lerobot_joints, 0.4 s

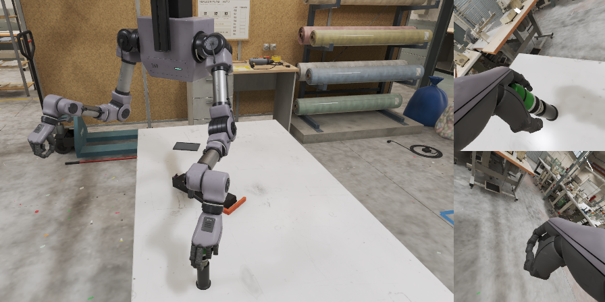R joints 5 13 111 11 -79 5, 500 -330 208, 0 0 -100, 100 0 0, 0, tips 16 41 108, 21 50 109, 5 44 70, -11 40 62, -27 38 56. L joints 30 20 57 18 -57 -2, 607 473 125, -8 -1 -100, -98 -17 8, 62, tips 15 -8 124, 24 -85 125, 5 -85 125, -11 -40 66, -27 -37 60. Torso joints 563. Base. Camera 1213 836 831, -81 -39 -45, -44 90 2
{"right_j1.pos": 5.3, "right_j2.pos": 13.1, "right_j3.pos": 110.7, "right_j4.pos": 11.5, "right_j5.pos": -78.5, "right_j6.pos": 4.6, "right_grip.pos": 0, "right_thumb_x.pos": 15.5, "right_thumb_y.pos": 41.3, "right_thumb_z.pos": 108.0, "right_index_x.pos": 21.1, "right_index_y.pos": 49.8, "right_index_z.pos": 109.1, "right_middle_x.pos": 5.0, "right_middle_y.pos": 44.1, "right_middle_z.pos": 69.8, "right_ring_x.pos": -11.4, "right_ring_y.pos": 40.4, "right_ring_z.pos": 61.9, "right_little_x.pos": -27.2, "right_little_y.pos": 38.2, "right_little_z.pos": 56.4, "left_j1.pos": 30.2, "left_j2.pos": 20.4, "left_j3.pos": 57.3, "left_j4.pos": 18.0, "left_j5.pos": -56.6, "left_j6.pos": -1.6, "left_grip.pos": 64, "left_thumb_x.pos": 15.3, "left_thumb_y.pos": -8.4, "left_thumb_z.pos": 124.2, "left_index_x.pos": 24.0, "left_index_y.pos": -85.1, "left_index_z.pos": 125.1, "left_middle_x.pos": 5.0, "left_middle_y.pos": -85.1, "left_middle_z.pos": 125.4, "left_ring_x.pos": -11.3, "left_ring_y.pos": -40.2, "left_ring_z.pos": 66.2, "left_little_x.pos": -27.0, "left_little_y.pos": -37.5, "left_little_z.pos": 59.5, "t1.pos": 562.9, "forward.pos": 0.0, "left.pos": 0.0, "turn_left.pos": 0.0}

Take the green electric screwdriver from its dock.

{"right_j1.pos": 5.2, "right_j2.pos": 13.1, "right_j3.pos": 110.7, "right_j4.pos": 11.5, "right_j5.pos": -78.5, "right_j6.pos": 4.6, "right_grip.pos": 0, "right_thumb_x.pos": 16.2, "right_thumb_y.pos": 42.4, "right_thumb_z.pos": 107.2, "right_index_x.pos": 21.1, "right_index_y.pos": 49.2, "right_index_z.pos": 108.1, "right_middle_x.pos": 5.0, "right_middle_y.pos": 44.1, "right_middle_z.pos": 69.9, "right_ring_x.pos": -11.5, "right_ring_y.pos": 40.4, "right_ring_z.pos": 61.9, "right_little_x.pos": -27.2, "right_little_y.pos": 38.1, "right_little_z.pos": 56.5, "left_j1.pos": 30.2, "left_j2.pos": 20.2, "left_j3.pos": 56.7, "left_j4.pos": 17.9, "left_j5.pos": -55.9, "left_j6.pos": -1.6, "left_grip.pos": 64, "left_thumb_x.pos": 15.3, "left_thumb_y.pos": -8.5, "left_thumb_z.pos": 124.3, "left_index_x.pos": 23.8, "left_index_y.pos": -85.2, "left_index_z.pos": 125.0, "left_middle_x.pos": 5.0, "left_middle_y.pos": -84.8, "left_middle_z.pos": 124.9, "left_ring_x.pos": -11.4, "left_ring_y.pos": -40.2, "left_ring_z.pos": 66.2, "left_little_x.pos": -27.3, "left_little_y.pos": -37.4, "left_little_z.pos": 59.6, "t1.pos": 562.9, "forward.pos": -0.1, "left.pos": -0.2, "turn_left.pos": 0.0}
